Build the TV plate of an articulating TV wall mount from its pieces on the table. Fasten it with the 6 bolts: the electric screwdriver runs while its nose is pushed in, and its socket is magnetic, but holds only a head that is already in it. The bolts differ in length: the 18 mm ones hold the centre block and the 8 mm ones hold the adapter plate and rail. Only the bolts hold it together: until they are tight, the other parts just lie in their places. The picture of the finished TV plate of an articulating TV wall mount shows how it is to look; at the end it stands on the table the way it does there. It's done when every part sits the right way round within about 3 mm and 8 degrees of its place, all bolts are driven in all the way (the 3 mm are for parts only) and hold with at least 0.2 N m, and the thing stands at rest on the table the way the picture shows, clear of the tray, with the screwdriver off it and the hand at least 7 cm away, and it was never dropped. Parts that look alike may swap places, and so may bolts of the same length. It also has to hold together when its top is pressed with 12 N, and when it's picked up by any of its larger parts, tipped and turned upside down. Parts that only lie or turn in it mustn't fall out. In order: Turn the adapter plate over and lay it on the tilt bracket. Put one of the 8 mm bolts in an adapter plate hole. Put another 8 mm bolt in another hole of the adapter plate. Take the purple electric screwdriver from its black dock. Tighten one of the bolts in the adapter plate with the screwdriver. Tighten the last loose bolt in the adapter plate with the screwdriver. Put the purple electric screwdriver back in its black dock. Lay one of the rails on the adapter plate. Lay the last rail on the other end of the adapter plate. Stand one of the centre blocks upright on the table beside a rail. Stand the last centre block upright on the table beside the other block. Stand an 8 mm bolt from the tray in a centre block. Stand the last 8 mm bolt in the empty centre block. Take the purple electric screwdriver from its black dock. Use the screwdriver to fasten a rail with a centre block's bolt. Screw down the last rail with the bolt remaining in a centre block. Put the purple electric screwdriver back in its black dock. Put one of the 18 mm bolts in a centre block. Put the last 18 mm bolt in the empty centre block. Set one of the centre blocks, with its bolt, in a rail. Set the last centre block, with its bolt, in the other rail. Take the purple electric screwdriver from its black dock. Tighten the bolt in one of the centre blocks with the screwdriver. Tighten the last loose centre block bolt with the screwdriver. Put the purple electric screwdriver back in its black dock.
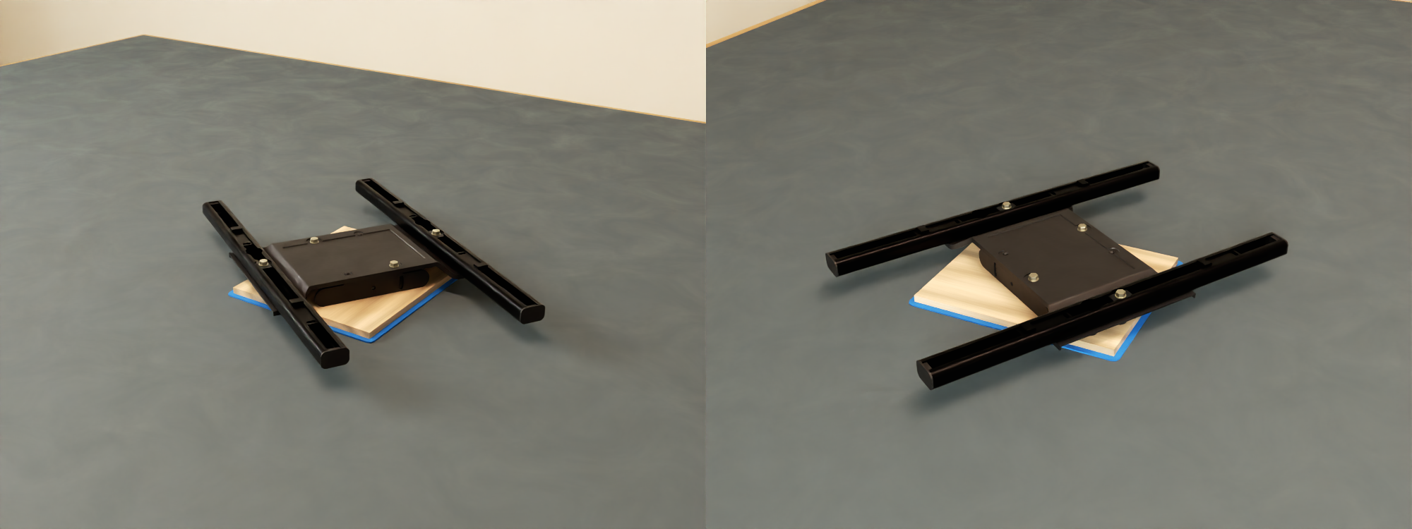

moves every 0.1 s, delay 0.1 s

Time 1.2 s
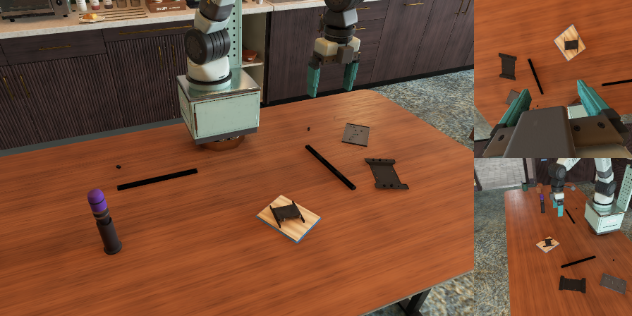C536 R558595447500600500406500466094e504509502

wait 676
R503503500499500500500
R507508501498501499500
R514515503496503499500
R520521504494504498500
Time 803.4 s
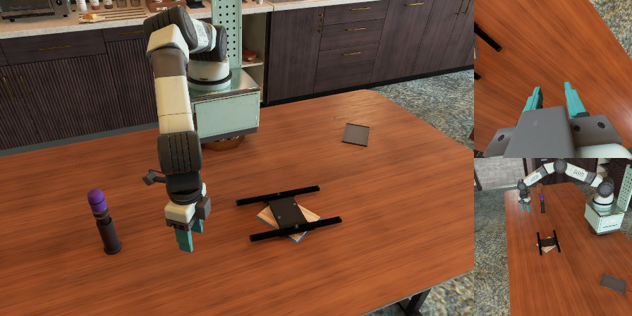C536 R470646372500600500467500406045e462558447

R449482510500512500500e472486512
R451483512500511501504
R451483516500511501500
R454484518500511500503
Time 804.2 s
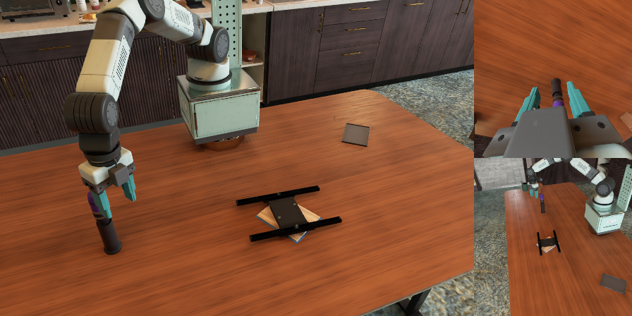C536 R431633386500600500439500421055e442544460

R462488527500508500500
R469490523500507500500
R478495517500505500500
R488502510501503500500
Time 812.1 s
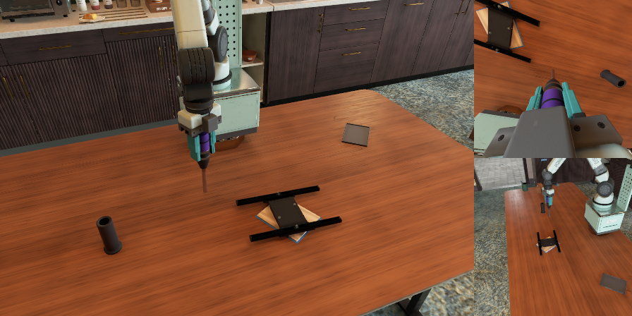C536 R480627424500600500429500429037e466513483

R551504521
R551504520
R552504519
R551505518
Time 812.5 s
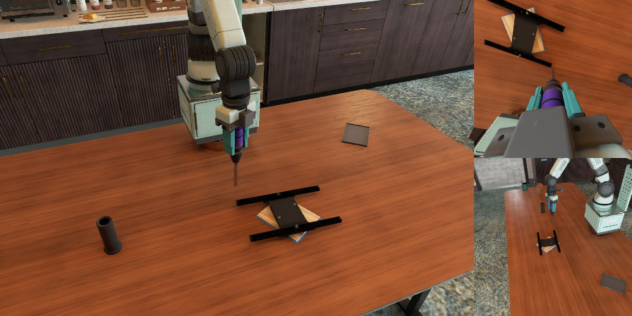C536 R501629433500600500429500429037e476512484

R554506517
R550505514
R543504511
R530505508
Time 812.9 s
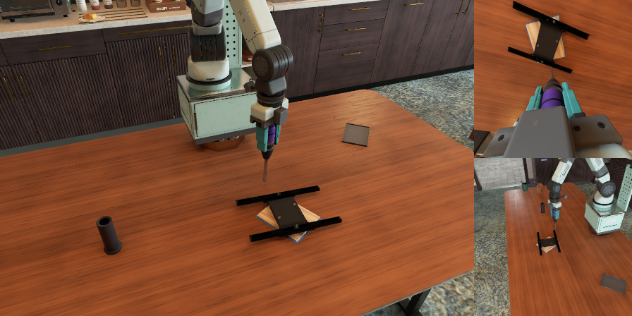C536 R522631440500600500429500429037e487513483

R517509504
R507509501
hold
hold
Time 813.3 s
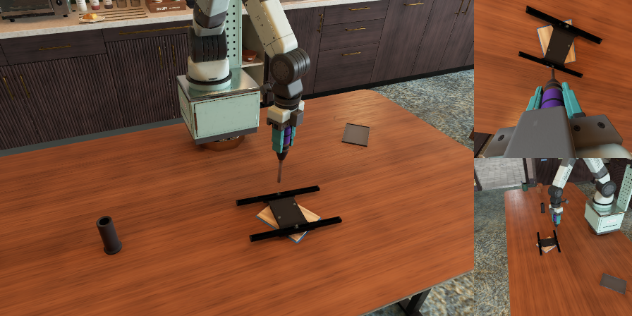C536 R531635442500600500429500429037e492516481

hold
hold
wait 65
R500501500
R500506500
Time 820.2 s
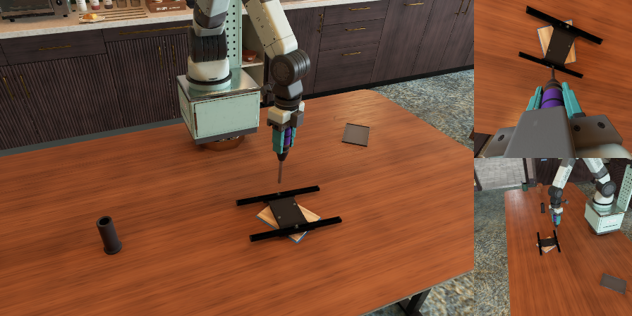C536 R531635442500600500429500429037e492516481

R500511500
R500513500
R500513499
R500512500
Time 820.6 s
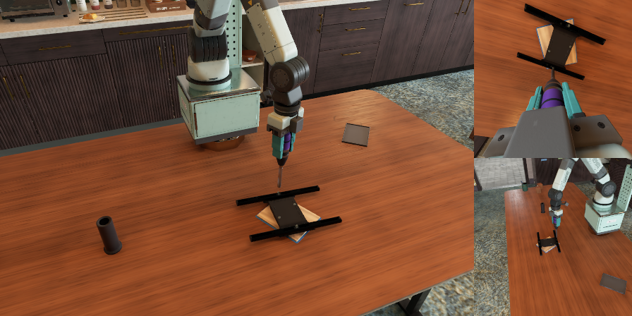C536 R531640442500600500429500429037e494518479

R500510500
hold
hold
hold
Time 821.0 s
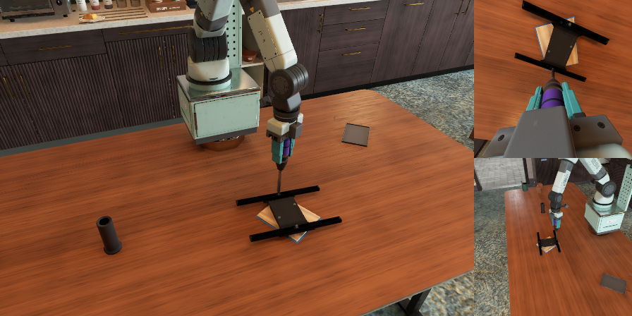C536 R531643442500600500429500429037e495520477

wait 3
R500499499
R501499499
R501499499500500501500
hold
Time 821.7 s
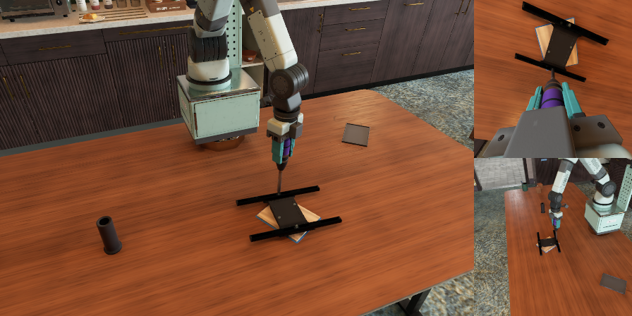C536 R531643442500600500429500429037e495520476

hold
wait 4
R501500501
R502500501499500501500
R502501501
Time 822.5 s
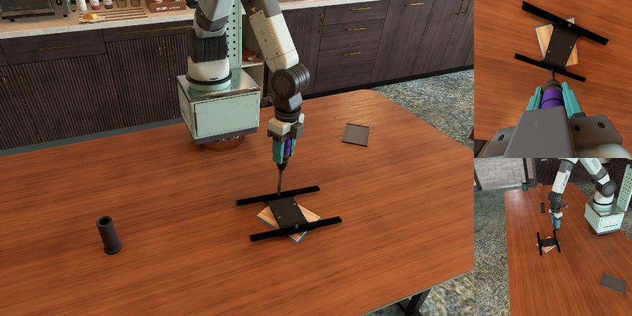C536 R531644442499600500429499429037e496520477

R501502501
R500503501
R500503500
R501505500
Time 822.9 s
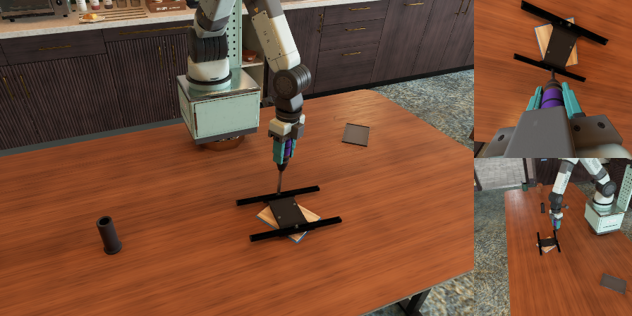C536 R532644442498600499429498429037e498520477

R501506501
R500499500500500500500
hold
hold
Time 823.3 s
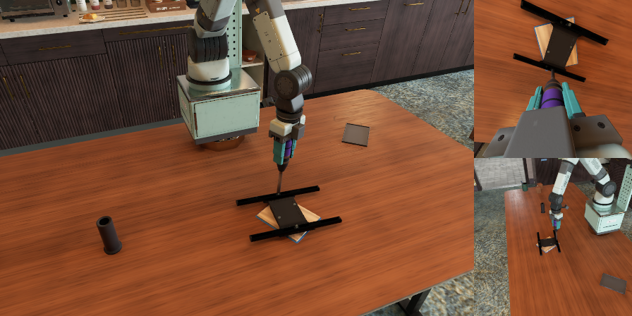C536 R532644442497600499429497429037e498520477

hold
R500499500
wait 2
R500500500
R500502501
R501503502
